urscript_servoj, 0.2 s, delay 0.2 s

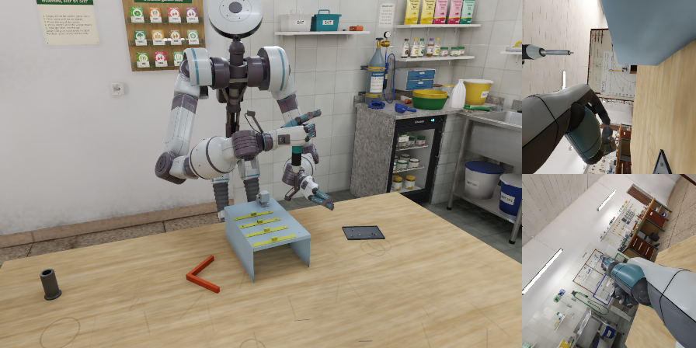R joints 52 21 -31 97 110 -53 32, 657 97 448, -54 84 5, 84 53 3, 0, tips 85 117 98, 32 51 85, 6 51 84. L joints 21 21 -31 109 -53 -51 18, 708 188 132, 65 62 -43, -76 48 -44, 0, tips 24 -45 133, 27 -72 136, 9 -54 93. Torso joints 530. Base. Camera 1755 -470 752, -88 30 -37, 33 94 -1
servoj([0.9122, 0.3666, -0.5360, 1.6850, 1.9271, -0.9333, 0.5623]) # right
rq_move(255) # right
set_thumb([0.085, 0.117, 0.098]) # right
set_index([0.032, 0.051, 0.085]) # right
set_middle([0.006, 0.051, 0.084]) # right
servoj([0.3678, 0.3643, -0.5439, 1.9009, -0.9171, -0.8820, 0.3199]) # left
rq_move(255) # left
set_thumb([0.024, -0.045, 0.133]) # left
set_index([0.027, -0.072, 0.136]) # left
set_middle([0.009, -0.054, 0.093]) # left
set_torso([0.530])
set_base([0.000, 0.000, 0.0000])

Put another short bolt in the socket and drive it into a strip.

servoj([0.8681, 0.4454, -0.4750, 1.7164, 1.9948, -0.9931, 0.5302]) # right
set_thumb([0.083, 0.118, 0.098]) # right
set_index([0.032, 0.053, 0.078]) # right
set_middle([0.007, 0.053, 0.077]) # right
servoj([0.3545, 0.2113, -0.4193, 1.8728, -0.8985, -1.0813, 0.4820]) # left
set_thumb([0.024, -0.044, 0.133]) # left
set_middle([0.009, -0.054, 0.092]) # left
